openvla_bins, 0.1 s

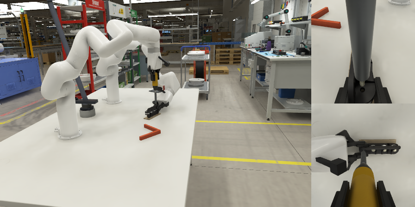R -4 -171 1542, 4 96 28, -56 25 -79, 35. L 9 27 1609, -50 60 -62, -83 -12 55, 28. Camera 507, -4 -96 -27

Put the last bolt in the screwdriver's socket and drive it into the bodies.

128 130 128 128 128 128 1 128 128 128 128 128 128 3
